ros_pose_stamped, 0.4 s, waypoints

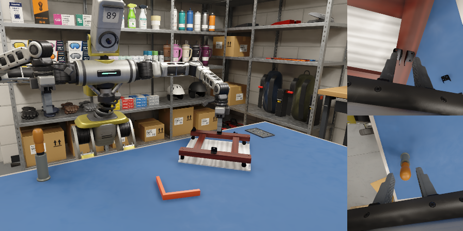R 371 -311 275, 1 0 -100, 100 9 1, 43. L 394 488 85, 0 1 -100, -71 71 0, 31. Base. Camera 1395 -386 507, -83 49 -26, 51 86 1
right_pose: {position: {x: 0.3706, y: -0.3108, z: 0.2752}, orientation: {x: 0.675, y: 0.738, z: 0.004, w: 0.001}}
right_gripper: {position: 0.0425}
left_pose: {position: {x: 0.3940, y: 0.4884, z: 0.0855}, orientation: {x: -0.381, y: 0.924, z: 0.002, w: 0.003}}
left_gripper: {position: 0.0308}
base: {forward: 0.0000, left: 0.0000, turn_left: 0.000}

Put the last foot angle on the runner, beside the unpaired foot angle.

right_pose: {position: {x: 0.3711, y: -0.3109, z: 0.2756}, orientation: {x: 0.677, y: 0.736, z: 0.003, w: 0.000}}
right_gripper: {position: 0.0416}
left_pose: {position: {x: 0.3941, y: 0.4884, z: 0.0739}, orientation: {x: -0.383, y: 0.924, z: 0.002, w: 0.002}}
